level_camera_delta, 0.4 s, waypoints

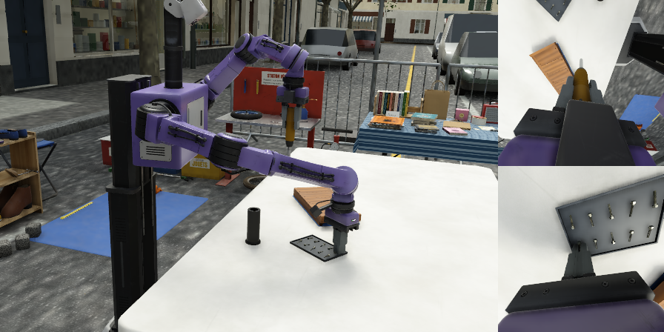R 286 617 1291, 3 100 1, -54 1 84, 2. L 146 301 1541, 0 100 0, -93 0 37, 29. Base. Camera 1392, 1 28 96, 100 -3 0

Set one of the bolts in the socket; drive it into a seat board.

R499496501500500500498 L500499505500500500471
